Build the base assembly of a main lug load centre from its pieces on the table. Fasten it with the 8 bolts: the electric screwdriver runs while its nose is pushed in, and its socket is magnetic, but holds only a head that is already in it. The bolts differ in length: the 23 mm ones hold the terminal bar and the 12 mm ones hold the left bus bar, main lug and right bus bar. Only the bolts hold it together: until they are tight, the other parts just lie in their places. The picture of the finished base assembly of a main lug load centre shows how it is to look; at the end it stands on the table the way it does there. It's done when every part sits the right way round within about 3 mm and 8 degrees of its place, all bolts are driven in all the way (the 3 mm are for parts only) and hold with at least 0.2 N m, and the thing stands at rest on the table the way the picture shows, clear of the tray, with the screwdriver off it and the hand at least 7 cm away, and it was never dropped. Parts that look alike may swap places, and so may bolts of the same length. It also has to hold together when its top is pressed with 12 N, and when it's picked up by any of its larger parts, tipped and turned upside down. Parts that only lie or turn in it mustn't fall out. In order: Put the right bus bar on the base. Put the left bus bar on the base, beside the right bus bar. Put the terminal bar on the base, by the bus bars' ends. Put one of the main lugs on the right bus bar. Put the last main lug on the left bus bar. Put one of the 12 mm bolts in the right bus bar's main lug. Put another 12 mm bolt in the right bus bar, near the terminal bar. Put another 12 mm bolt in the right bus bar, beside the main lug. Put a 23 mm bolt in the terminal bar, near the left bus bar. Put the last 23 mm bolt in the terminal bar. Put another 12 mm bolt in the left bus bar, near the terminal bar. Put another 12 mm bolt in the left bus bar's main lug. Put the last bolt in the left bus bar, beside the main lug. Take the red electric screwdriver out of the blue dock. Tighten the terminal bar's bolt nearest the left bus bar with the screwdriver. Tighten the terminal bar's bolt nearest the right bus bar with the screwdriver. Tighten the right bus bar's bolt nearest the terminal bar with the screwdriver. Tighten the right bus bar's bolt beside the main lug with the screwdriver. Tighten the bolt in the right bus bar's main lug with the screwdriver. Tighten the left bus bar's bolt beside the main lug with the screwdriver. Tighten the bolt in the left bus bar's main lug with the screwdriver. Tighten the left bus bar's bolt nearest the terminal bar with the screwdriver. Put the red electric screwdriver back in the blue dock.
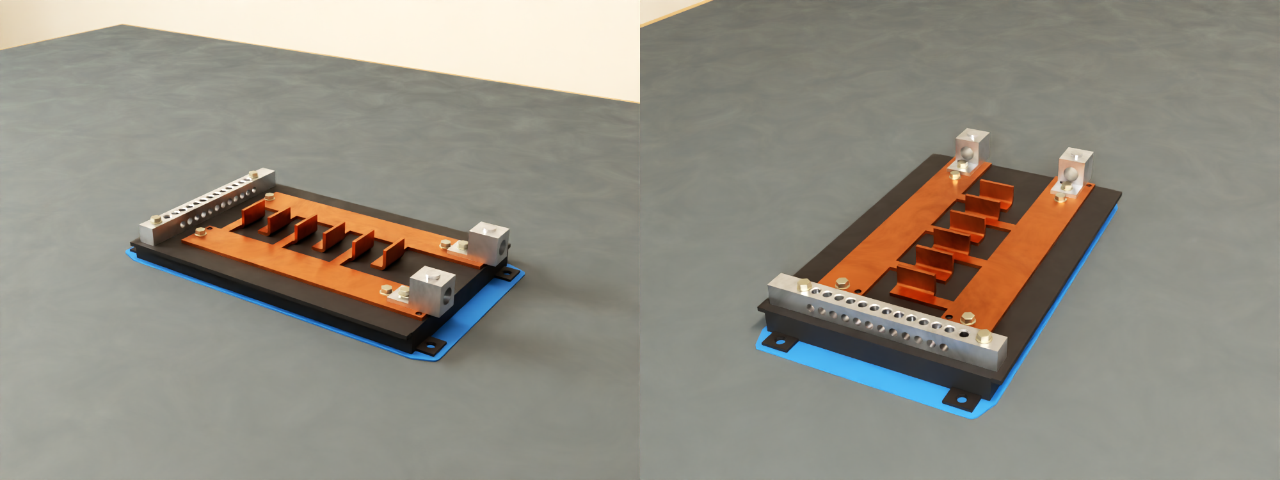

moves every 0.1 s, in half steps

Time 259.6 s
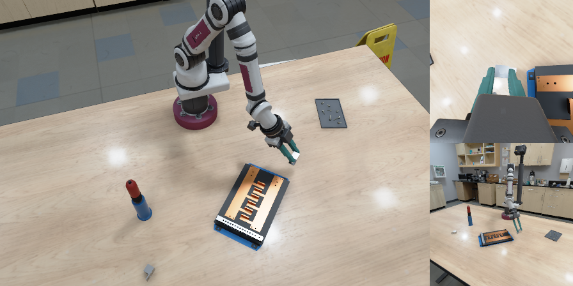C554 R561726397552585490448522417022

R435516438466486518500
R448522454473488516500
R465526466481492512500
R479526478487496509500
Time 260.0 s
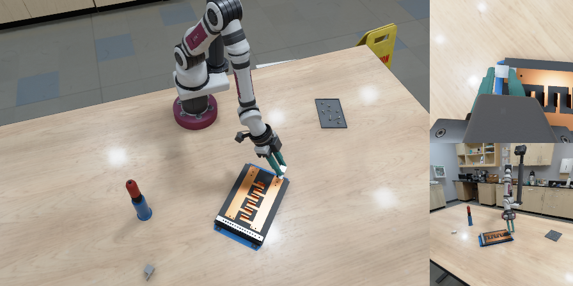C554 R551730388545587479454502411022

R488524489
R497518495
R499510498498500500500
hold
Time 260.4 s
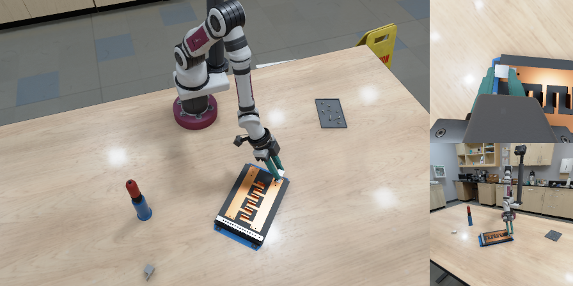C554 R550733387544587477454500411022

R500500500
hold
hold
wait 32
R500502500
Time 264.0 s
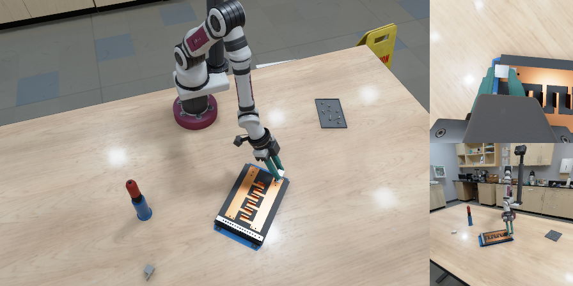C554 R550733387544587477454500411022

R500504500500500502500
R500504500
R500504500502500500500
R500506500
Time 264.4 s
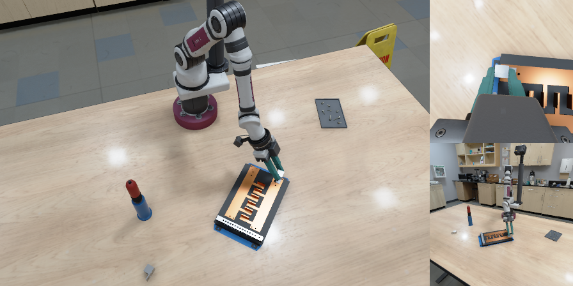C554 R550735387543587478454500411022

R498506500
R498504500
R500504500
R502504500
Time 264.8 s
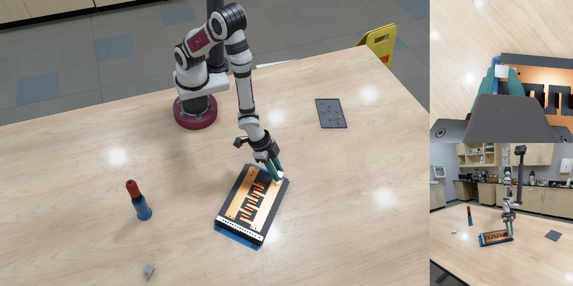C554 R550736387543587478454500411022

hold
R500502500
hold
hold
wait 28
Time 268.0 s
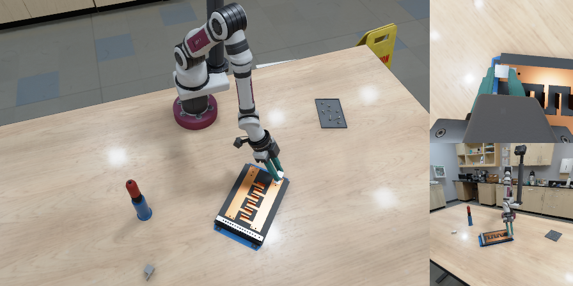C554 R550736387543587478454500411022

R500502500500500500515
R500502500500500500509
hold
hold
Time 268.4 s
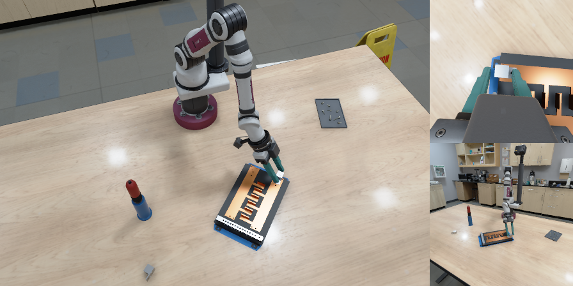C554 R550736387543587478454500411030

hold
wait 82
R500494502
R497488503
R494478500
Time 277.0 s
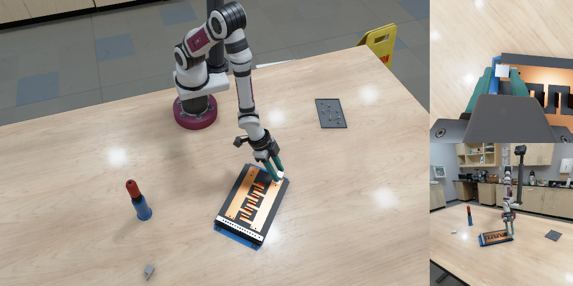C554 R550735387543587478454500411031

R490468498498498501500
R489462485493490502500
R489460468489480503500
R487466445483470504500
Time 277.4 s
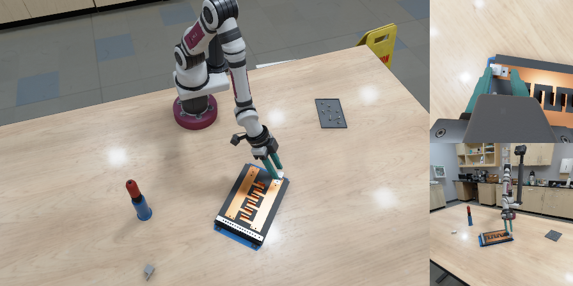C554 R548728385543587477459496409031

R484474426476462506500
R477482412472456512500
R469486403471454515500
R455492408471456517500
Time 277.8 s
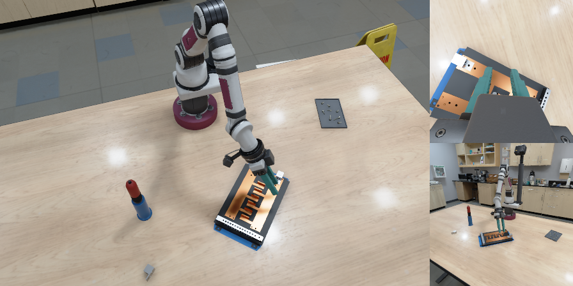C554 R544723368545586475488478403031

R445494416472458522500
R437498424473462524500
R430500427475466525506
R427502430479468526500
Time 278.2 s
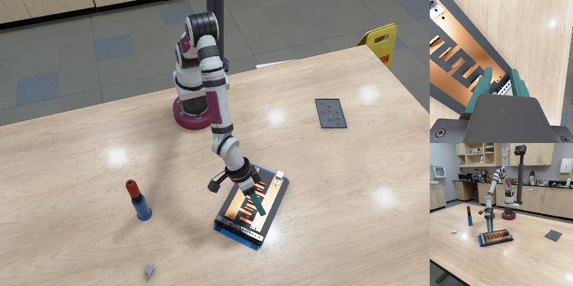C554 R530722349539588471526460412031

R423504431482470529500
R417504438484474529500
R413504443486476530500
R410506448488478530500
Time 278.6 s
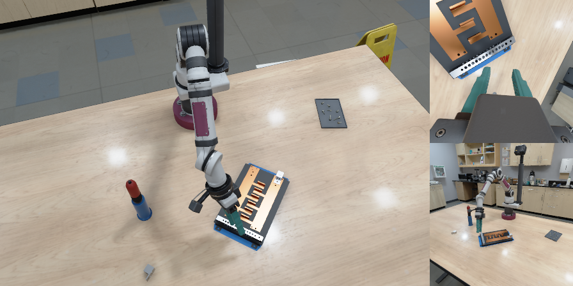C554 R512722336527591469551459425037

R406510454490480531500
R407510458490480531500
R409510461492482531500
R408514464496484532500
